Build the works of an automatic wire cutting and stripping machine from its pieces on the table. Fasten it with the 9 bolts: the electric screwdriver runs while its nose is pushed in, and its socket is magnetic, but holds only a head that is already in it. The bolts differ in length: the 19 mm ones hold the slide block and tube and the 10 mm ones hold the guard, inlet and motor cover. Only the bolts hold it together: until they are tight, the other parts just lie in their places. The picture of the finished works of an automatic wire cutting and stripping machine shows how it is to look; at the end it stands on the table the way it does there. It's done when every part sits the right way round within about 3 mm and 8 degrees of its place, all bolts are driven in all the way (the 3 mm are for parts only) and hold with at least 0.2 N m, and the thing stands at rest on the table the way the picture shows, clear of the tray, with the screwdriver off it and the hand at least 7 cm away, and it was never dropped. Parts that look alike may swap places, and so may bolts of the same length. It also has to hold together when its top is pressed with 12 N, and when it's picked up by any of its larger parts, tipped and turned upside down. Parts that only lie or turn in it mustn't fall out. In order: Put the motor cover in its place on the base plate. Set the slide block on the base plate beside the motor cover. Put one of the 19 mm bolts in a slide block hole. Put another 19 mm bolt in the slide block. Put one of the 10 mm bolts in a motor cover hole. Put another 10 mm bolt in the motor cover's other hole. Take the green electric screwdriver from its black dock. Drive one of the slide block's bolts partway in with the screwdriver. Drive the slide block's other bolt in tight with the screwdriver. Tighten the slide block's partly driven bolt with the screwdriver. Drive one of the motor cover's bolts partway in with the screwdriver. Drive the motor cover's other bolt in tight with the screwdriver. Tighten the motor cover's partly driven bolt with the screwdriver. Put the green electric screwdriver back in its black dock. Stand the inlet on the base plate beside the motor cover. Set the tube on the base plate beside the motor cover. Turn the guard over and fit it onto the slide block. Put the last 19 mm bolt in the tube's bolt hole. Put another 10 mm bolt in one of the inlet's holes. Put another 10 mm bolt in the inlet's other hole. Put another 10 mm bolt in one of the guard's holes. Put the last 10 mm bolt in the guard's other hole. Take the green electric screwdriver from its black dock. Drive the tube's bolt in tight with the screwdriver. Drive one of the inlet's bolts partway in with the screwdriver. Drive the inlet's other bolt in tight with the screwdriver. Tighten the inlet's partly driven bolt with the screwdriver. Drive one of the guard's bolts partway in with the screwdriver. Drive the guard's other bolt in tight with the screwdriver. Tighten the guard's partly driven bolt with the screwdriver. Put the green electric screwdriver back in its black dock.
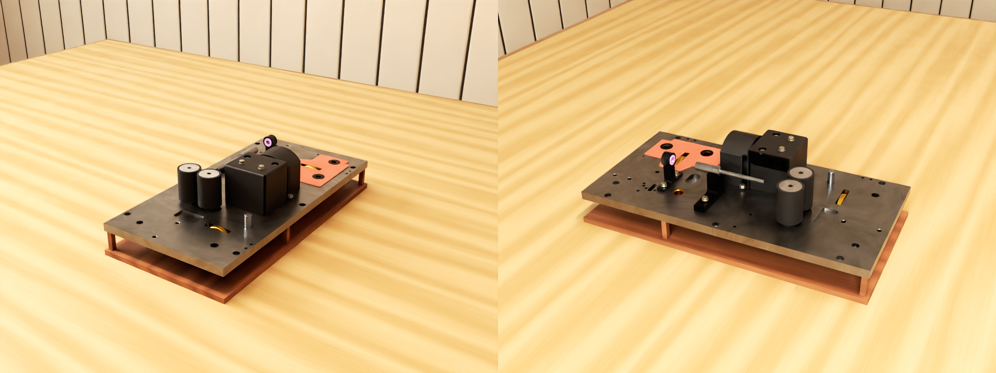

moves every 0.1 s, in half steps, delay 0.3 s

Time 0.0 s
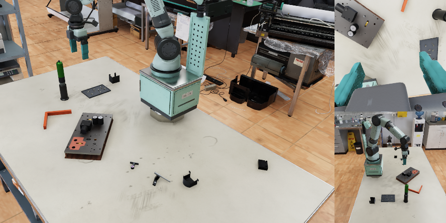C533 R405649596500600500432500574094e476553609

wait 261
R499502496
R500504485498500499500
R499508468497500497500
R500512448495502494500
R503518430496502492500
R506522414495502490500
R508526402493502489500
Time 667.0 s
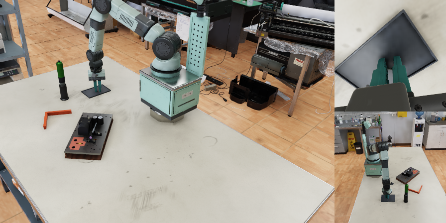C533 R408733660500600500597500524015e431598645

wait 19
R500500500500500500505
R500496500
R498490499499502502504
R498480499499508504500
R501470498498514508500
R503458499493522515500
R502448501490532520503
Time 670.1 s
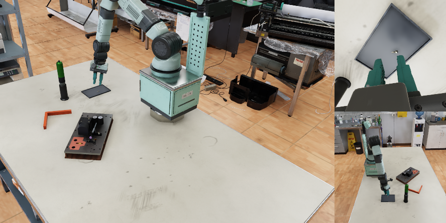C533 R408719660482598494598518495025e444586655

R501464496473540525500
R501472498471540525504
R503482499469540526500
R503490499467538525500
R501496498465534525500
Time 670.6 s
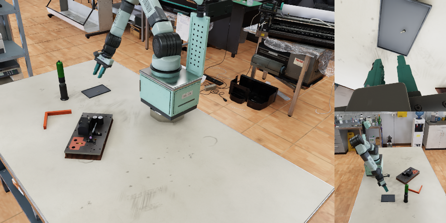C533 R408707659455588487581534453025e472584679

R503504499463534524500
R504512499461534525500
R503520499461530523500
R503524499459528523503
R503530499462524522500
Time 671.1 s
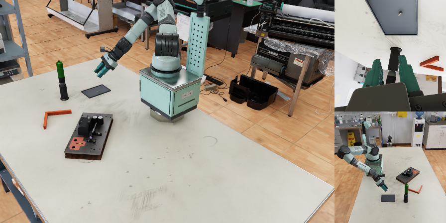C533 R409705659431570481551528419029e502611702

R504536499467520517500
R504544499473516512496
R503548499481510509500
R503546499490504505500
R500540500497502501507
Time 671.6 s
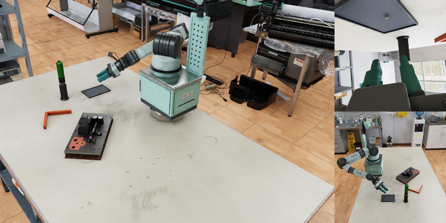C533 R410713659416549479527505404032e527652704

R500530500
R500520500
hold
R502502501
hold
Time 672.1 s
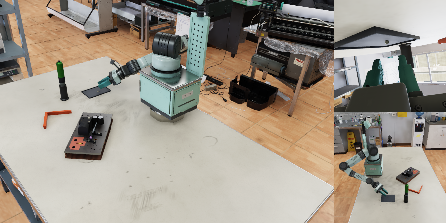C533 R410723659413545479524500403028e533669698

hold
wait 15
R498502499500500500503
R498504499
R496508499500504500491
R494512500500508500500
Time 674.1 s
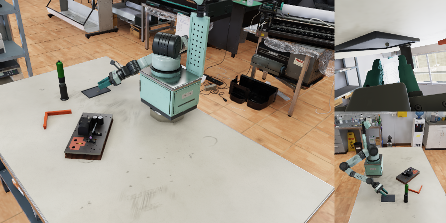C533 R410724659413545479524500403028e533669698

R492514500500508500482
R492516500500508500500
R494516498500508500500e497524491
R496512499500506500500
hold
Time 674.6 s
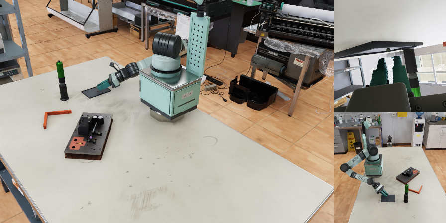C533 R409727659412545483519500402013e533674696

R498502499
R500500500500500500503
R500500500
hold
R500500500500500500495
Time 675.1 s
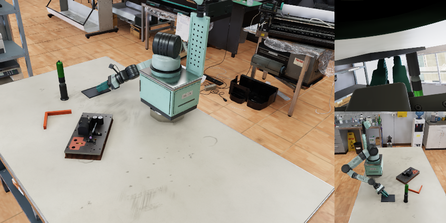C533 R408729658412545486516500401013e532678695

hold
hold
hold
hold
hold
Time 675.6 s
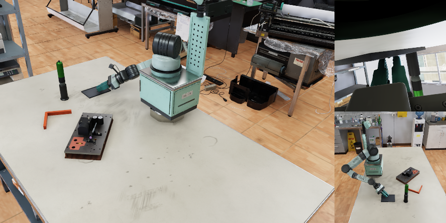C533 R408729659412545486516500401011e532678695

hold
R500504500e495498503
R500506500
R500508500e495498503
R500508500
R500506500e495496503
R500500500e500500500
hold
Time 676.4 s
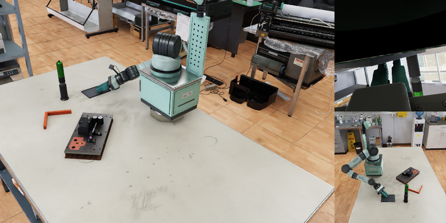C533 R408730658412545486516500401011e532678695

hold
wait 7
R500500500500500500489
hold
hold
hold
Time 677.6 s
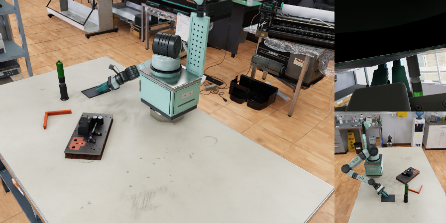C533 R408730658412545486516500401011e532678695

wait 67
R500498500
R500494500e496490505
R500482500
R501470498e488464519
R496458492497500497500e471440531
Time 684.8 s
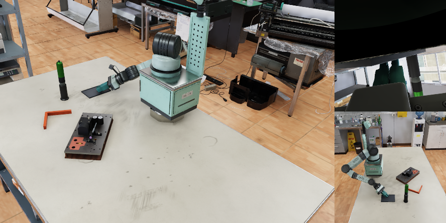C533 R408730658412545486516500401006e532677695

R489448482494498492500
R483446467490496484500
R476450449484496478500
R472456430480496471500
R469464417478494464500
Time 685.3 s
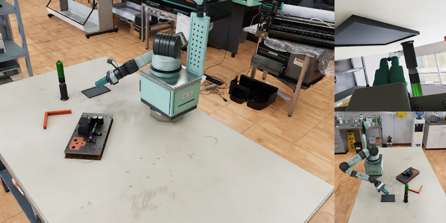C533 R406720656414548484516496401006e526665701

R469468411481496460500
R472470409483498459500
R477472407485498460500
R480474404488500458500
R487476402490502457500
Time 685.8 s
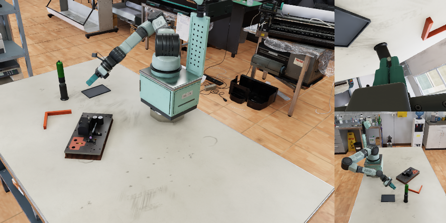C533 R399709636433568471515474405006e494638706

R492480405495502456500e386392395
R496484406499504458500
R498486405502506461500
R504488401506506462500e423482413
R510490401510508461500
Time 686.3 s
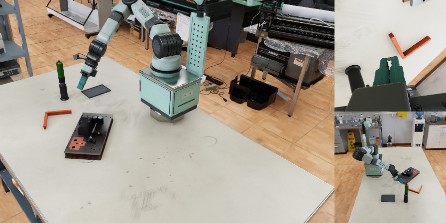C533 R395703610462586464501462407006e459607686

R517494405513508464500
R520494402515508465500
R523496407518508468500e438516403
R527500408522508471500
R531506415522508476500
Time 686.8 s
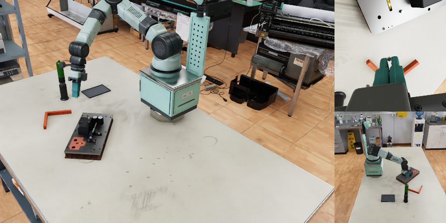C533 R397701584492596474483473405006e438601662

R532514431521508481500
R529522446514506488500
R525528462509504492500
R520528477506502495500e486524471
R516528490
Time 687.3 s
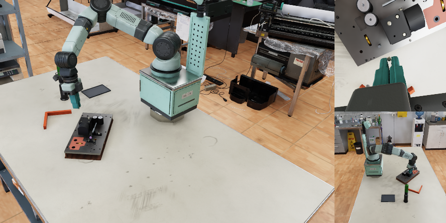C533 R405702562513599492472496404006e425604635

R509520497
R504512499
R500504500
R500502500
hold
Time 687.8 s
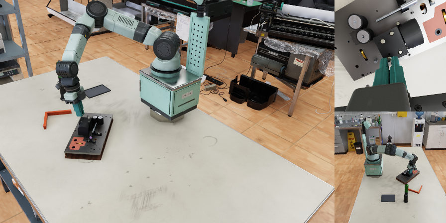C533 R409709558516599495471500404006e422609627

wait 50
R500502500
R503504499
R504508499
R503508499
R503506499
R500504500
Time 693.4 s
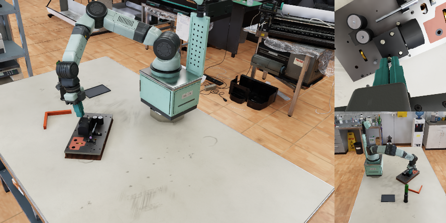C533 R409710558516599495471500404006e421609627

hold
hold
R500502500
hold
hold
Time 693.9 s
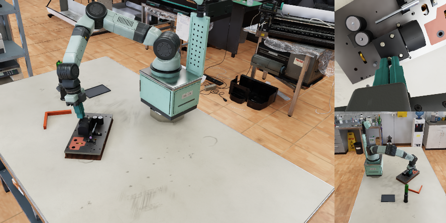C533 R409711557516599495471500404006e421610626

hold
R500502500
R500504500
hold
R500502500
R500502500
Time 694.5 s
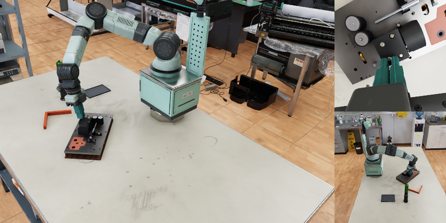C533 R409711557516599495471500404006e421610626

hold
hold
hold
hold
hold
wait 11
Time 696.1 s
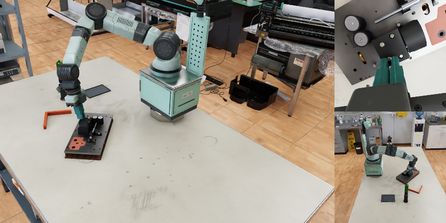C533 R409712557516599495471500404006e421611626

hold
hold
hold
hold
hold
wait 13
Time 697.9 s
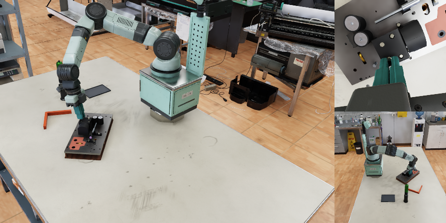C533 R409712557516599495471500404006e421611626

hold
hold
hold
R500500500500500500514
R500500500500500500506
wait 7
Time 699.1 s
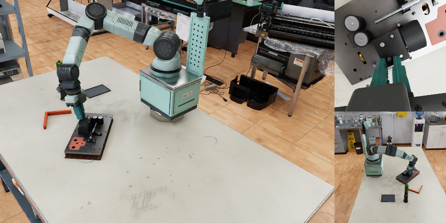C533 R409712557516599495471500404012e421611626

hold
hold
hold
hold
hold
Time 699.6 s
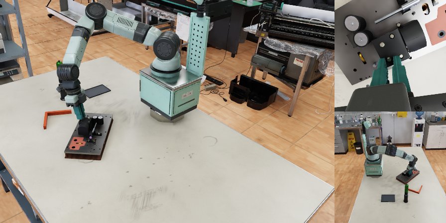C533 R409712557516599495471500404012e421611626

hold
hold
hold
hold
hold
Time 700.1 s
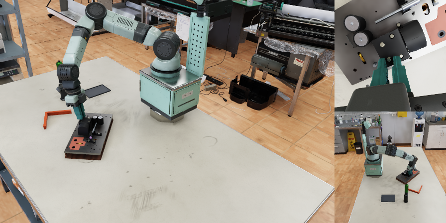C533 R409712557516599495471500404012e421611626

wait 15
R500498500
R498494499500500500504
R497482501
R495470503
R492456504500496500500
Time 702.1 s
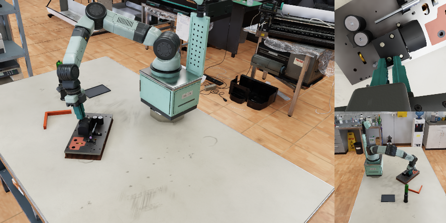C533 R409712557516599495471500404012e421611626

R488448505498490499503
R482444509497480501500
R478448518495468503503
R474458523492458504500e508498534
R468464528492450506503
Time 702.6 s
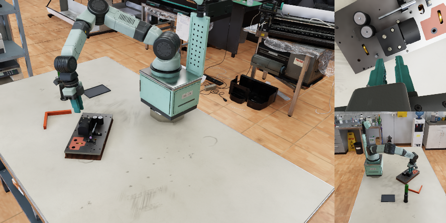C533 R407701558516599495476499403019e423606628

R467468532492444506500
R469470532492444506500
R468470536492442506500
R468470534492442506506e506512533
R468470534492442506500
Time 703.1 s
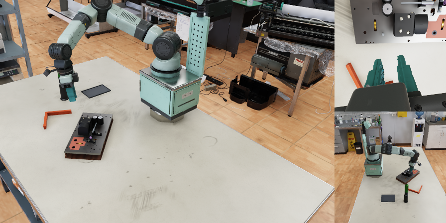C533 R399691566514599495519492402025e425604636

R468472536494442506500
R470472537494442506500
R472474537494442506506
R473476540494442506500e506512527
R473476540496444505500
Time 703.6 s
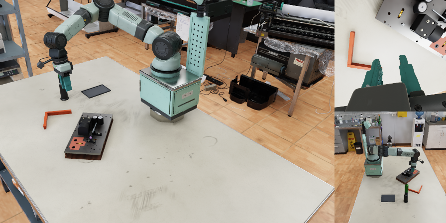C533 R391683575511599494567488427031e427606645

R472476542496444505500
R473478540496442507505
R474480542496442507500
R474480542496442505503e506514521
R474480544498442506500
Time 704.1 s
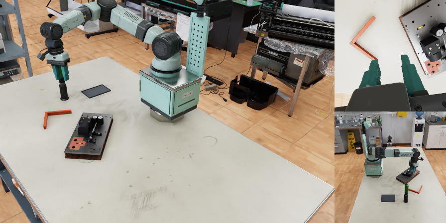C533 R384676586509599494595490471042e429608651

R475482545498440506503
R477484545498442506500
R479486546499442504503
R479486546499444504500
R479486548499442504503e507514519
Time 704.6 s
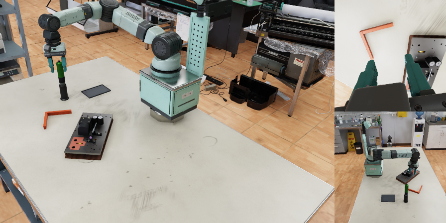C533 R377671597506600495597495525048e431611657

R481488548499440504500
R481490546501442504503
R482488549501444504500
R482490551501442504503
R484490552501440504500
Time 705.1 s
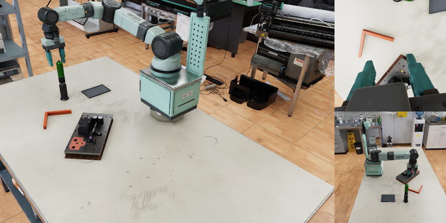C533 R372667610505600497570499571057e433614662

R486492552501440504503
R488492551501442503500e509512518
R490494553501442503500
R489500549501448503500
R491508543502454501503
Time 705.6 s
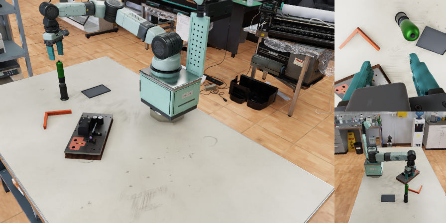C533 R367665624502600499523501597063e435614666

R494520534502464501500
R497530522502476501500
R498532512502486501500
R499526504
R500516500
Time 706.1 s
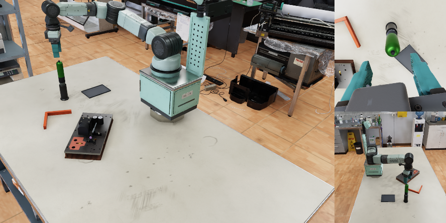C533 R365667635501600500482500598066e437618670

hold
hold
R500500500
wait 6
R500502500500500500503
R500508500
R498516499500500500492
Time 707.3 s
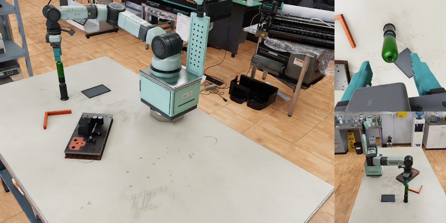C533 R365671636501600501478499598066e438620672

R496528499
R496540499500500500486
R498550499e495532503
R498556499500500500481
R500554500
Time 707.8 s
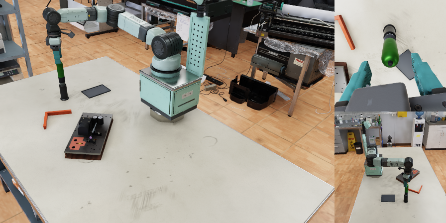C533 R365676636501600501478500598069e437622672

R499552502500500500479
R499542502
R500534500
R500522500
R500512500
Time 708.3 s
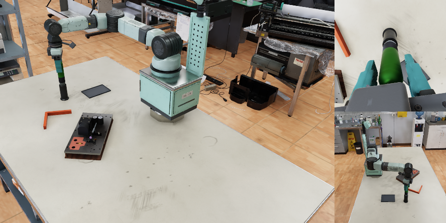C533 R364690636501600501478500598048e437630673

R500504500
hold
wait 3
R500500500500500500460
R500500500500500500460
R500500500500500500460
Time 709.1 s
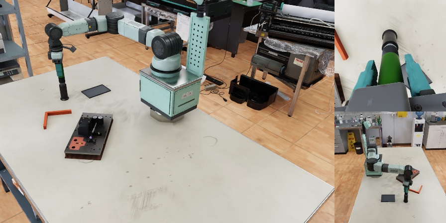C533 R364694636501600501478499598048e436632673

R500500500500500500490
R500500500500500500490
R500500500500500500490
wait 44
R500496500
R500492500
R500478500
R500462500
R500442500e501476498
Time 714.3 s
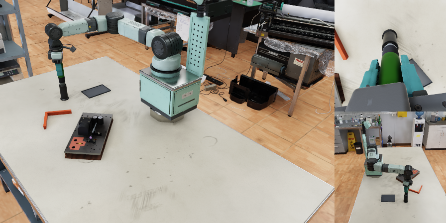C533 R364694636501600501478499598036e436632673

R499426502
R500420500
R500416494500498500500
R505422478500494500500
R508432463499490502500
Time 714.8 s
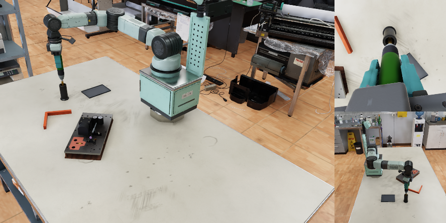C533 R365681636501600501478500598036e437627672

R514450442500482500500
R518460422500476500500e486484472
R524474411500474500500
R527478408500474500500
R533478403500472500500
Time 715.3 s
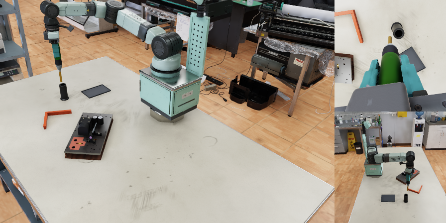C533 R367664626501600501468500595036e436616668

R536478404500470500500
R540480408498470499500e482494465
R543482409498470499500
R549486411500470500500
R553486412500468500500
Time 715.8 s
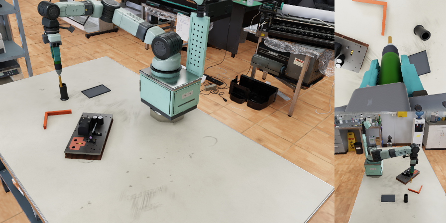C533 R375658601500600501445499583036e431612659

R557490413500468500500
R559494418500468500500e483498459
R564496422500468500500
R570496424501468498500
R571500428501468498500
